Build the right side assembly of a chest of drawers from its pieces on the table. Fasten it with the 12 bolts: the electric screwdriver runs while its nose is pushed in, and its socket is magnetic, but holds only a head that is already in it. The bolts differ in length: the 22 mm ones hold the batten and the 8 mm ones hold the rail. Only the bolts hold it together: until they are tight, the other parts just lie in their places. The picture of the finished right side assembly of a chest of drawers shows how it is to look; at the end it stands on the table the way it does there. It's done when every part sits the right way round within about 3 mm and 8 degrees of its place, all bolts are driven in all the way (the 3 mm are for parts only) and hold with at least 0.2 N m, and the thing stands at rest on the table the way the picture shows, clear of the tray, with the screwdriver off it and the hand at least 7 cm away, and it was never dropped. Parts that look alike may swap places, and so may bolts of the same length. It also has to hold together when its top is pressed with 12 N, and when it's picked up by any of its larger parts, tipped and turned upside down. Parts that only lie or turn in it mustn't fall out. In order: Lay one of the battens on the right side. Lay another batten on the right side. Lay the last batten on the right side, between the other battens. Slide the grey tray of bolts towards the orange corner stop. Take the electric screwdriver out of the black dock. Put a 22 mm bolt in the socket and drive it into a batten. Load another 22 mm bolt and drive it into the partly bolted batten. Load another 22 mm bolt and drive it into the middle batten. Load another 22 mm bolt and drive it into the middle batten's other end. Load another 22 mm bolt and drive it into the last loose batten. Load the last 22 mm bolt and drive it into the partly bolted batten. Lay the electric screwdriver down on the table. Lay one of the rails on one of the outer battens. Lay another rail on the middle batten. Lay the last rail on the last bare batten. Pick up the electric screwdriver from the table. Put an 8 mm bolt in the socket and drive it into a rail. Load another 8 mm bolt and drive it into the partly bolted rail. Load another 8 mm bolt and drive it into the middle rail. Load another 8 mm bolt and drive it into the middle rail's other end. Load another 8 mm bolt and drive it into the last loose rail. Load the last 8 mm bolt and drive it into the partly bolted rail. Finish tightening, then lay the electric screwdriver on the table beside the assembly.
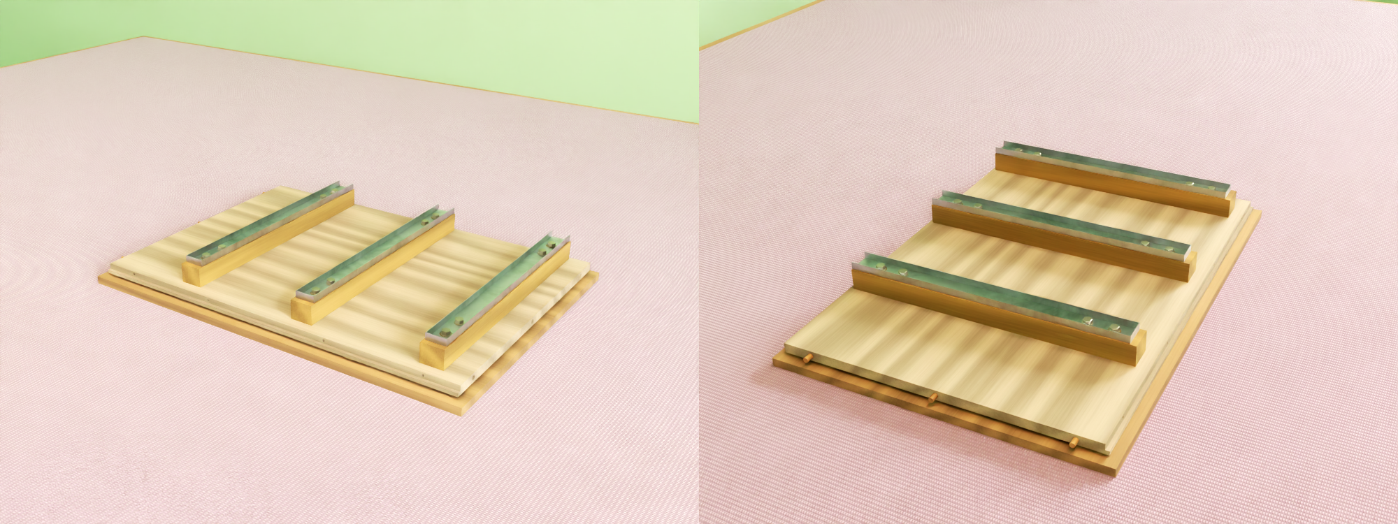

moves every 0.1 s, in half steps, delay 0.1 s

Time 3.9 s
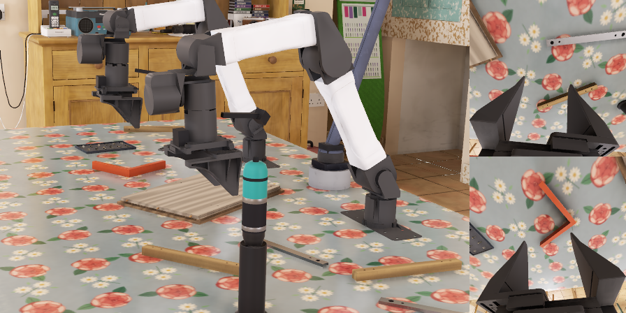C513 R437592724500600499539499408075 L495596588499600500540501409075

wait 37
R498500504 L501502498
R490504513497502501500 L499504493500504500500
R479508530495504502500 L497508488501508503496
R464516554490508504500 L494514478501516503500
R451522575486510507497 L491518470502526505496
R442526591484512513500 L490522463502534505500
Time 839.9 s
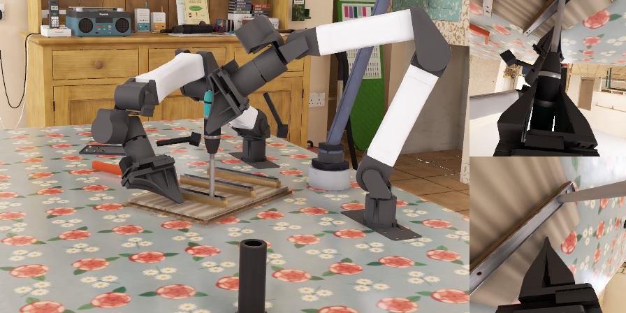C513 R471616635544578455542438434000 L486573638414550511487500401035

hold
hold
hold
hold
hold
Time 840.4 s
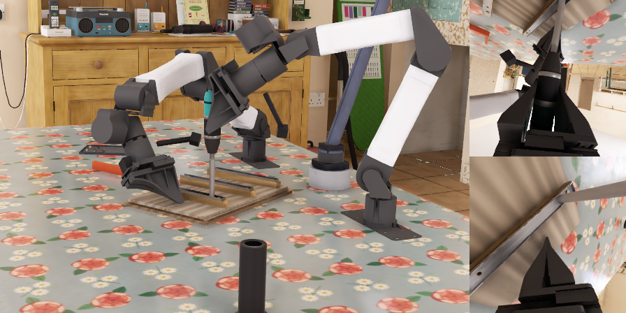C513 R471616635544578455542438434000 L486573638414550511487500401035

hold
hold
hold
hold
hold
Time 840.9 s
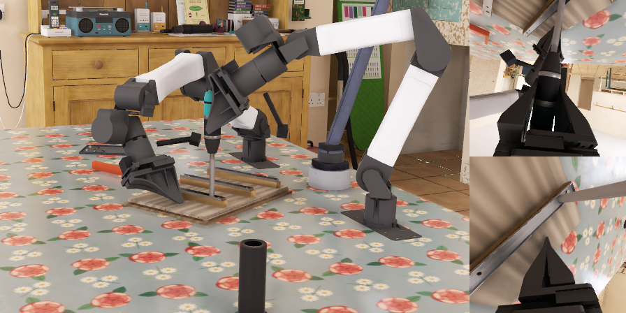C513 R471616635544578455542438434000 L486573638414550511487500401035

hold
hold
hold
hold
hold
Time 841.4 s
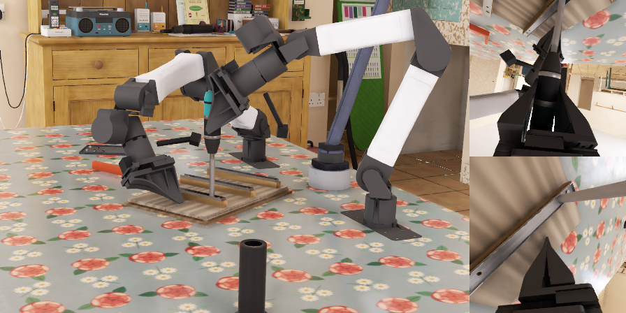C513 R471616635544578455542438434000 L486573638414550511487500401035

hold
hold
hold
hold
hold
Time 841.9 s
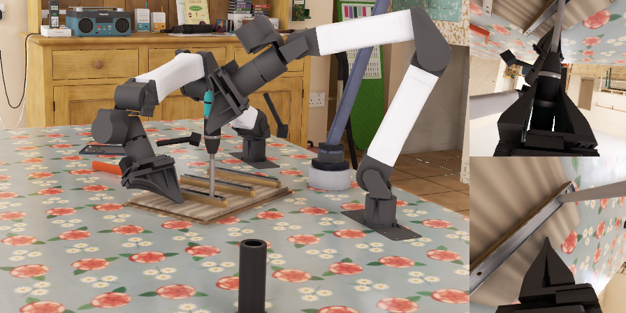C513 R471616635544578455542438434000 L486573638414550511487500401035

hold
hold
hold
hold
hold
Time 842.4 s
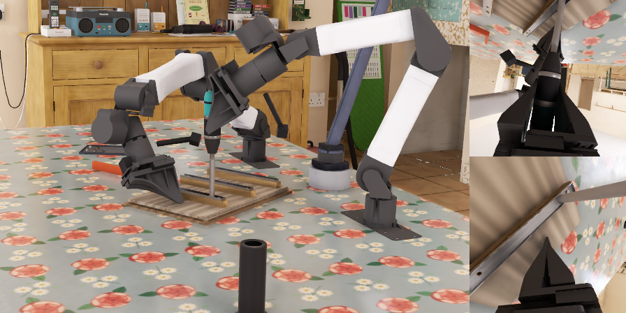C513 R471616635544578455542438434000 L486573638414550511487500401035

hold
hold
hold
hold
hold
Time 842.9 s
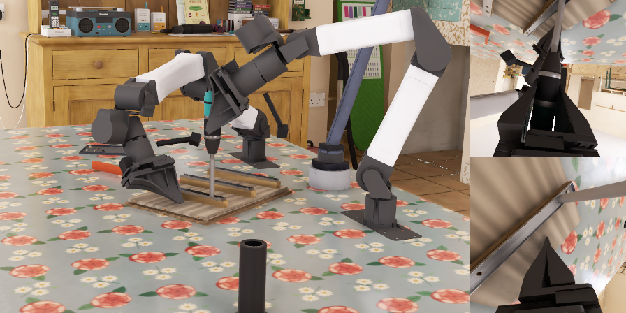C513 R471616635544578455542438434000 L486573638414550511487500401035

hold
hold
hold
hold
hold
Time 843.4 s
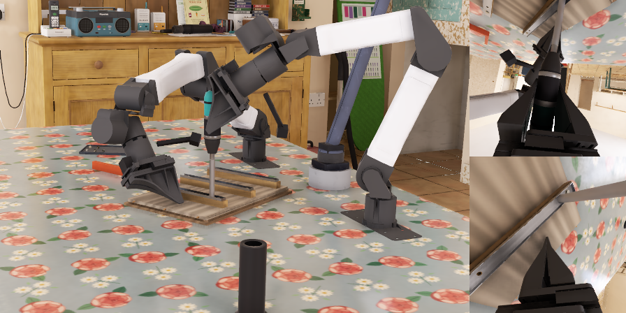C513 R471616635544578455542438434000 L486573638414550511487500401035

hold
L457418508510500539500
L461424505509500536500
L464428504509500534500
L463430506
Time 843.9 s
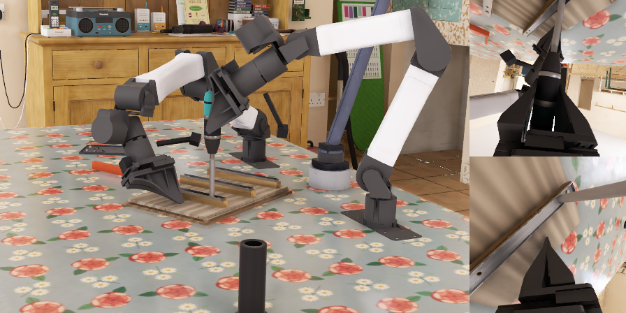C513 R471616635544578455542438434000 L486573638414550511487500401035

L465430507
L465434507506500531500
L465436507
hold
L466436507506500531500
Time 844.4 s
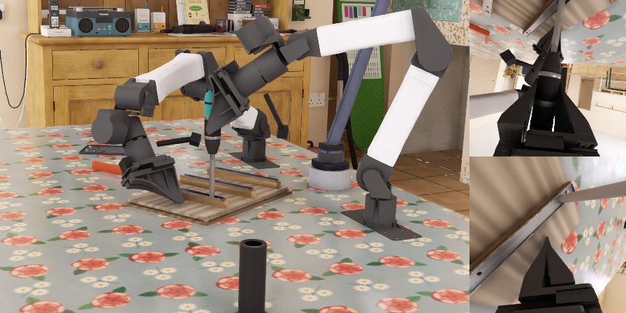C513 R471616635544578455542438434000 L486573638414550511487500401035

L469434506507500534500
L472432503509500534500
L473432502510500537500
L473430502510502537500
L474430504510502537500
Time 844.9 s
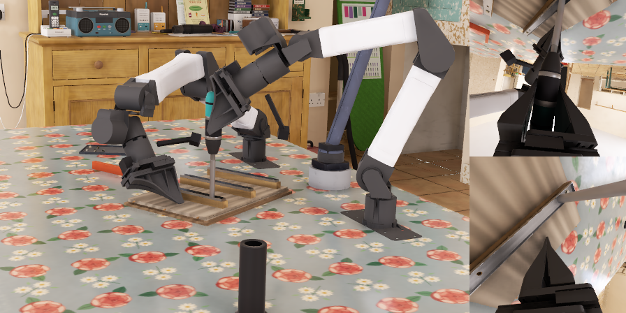C513 R471616635544578455542438434000 L487573637414549512487501401035

L472428505510502537500
L472428505
hold
hold
L467430506
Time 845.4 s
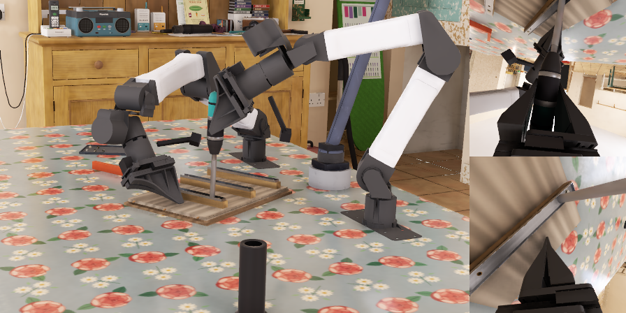C513 R471616635544578455542438434000 L488573637412546513485501401035

hold
hold
hold
hold
hold
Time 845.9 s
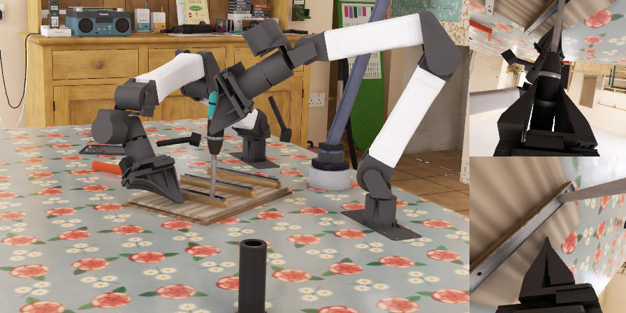C513 R471616635544578455542438434000 L488573637412546514485501401035

hold
hold
hold
hold
hold
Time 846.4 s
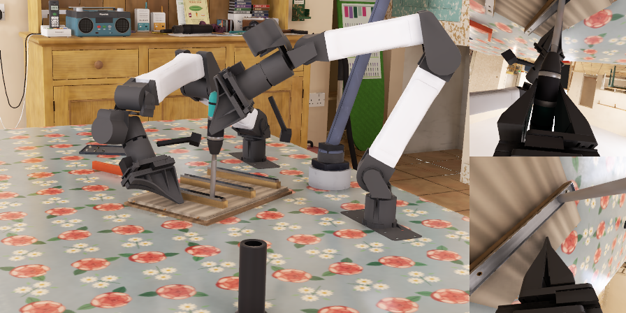C513 R471616635544578455542438434000 L488573637412546514485501401035

hold
hold
L467430506510496533500
L469430502511496535500
L470428500513496536500
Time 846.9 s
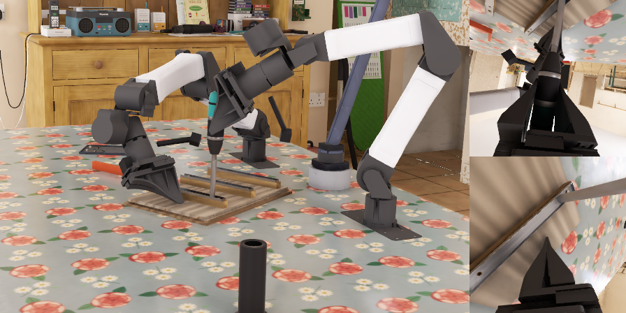C513 R471616635544578455542438434000 L488573637412546514485501401035

L470426498514496539500
L470426498514496539500
L473426497514496539500
L472426499514496539500
hold
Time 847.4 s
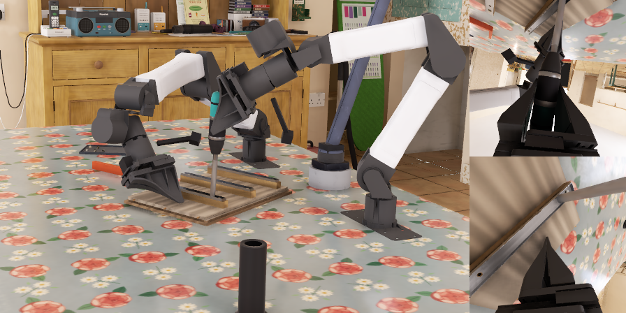C513 R472616635544578455542438434000 L489572636411544515485502401035

hold
hold
hold
hold
hold
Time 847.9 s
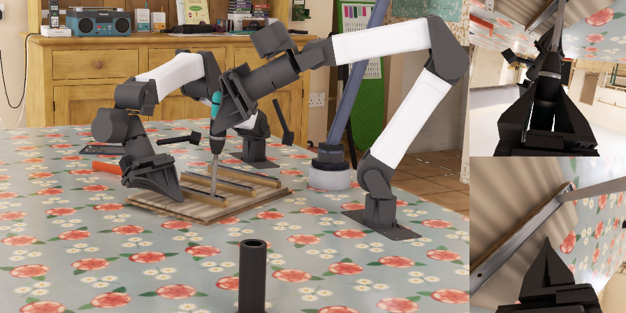C513 R472616635544577455542437434000 L489572636411542515484503401035

hold
hold
hold
hold
hold
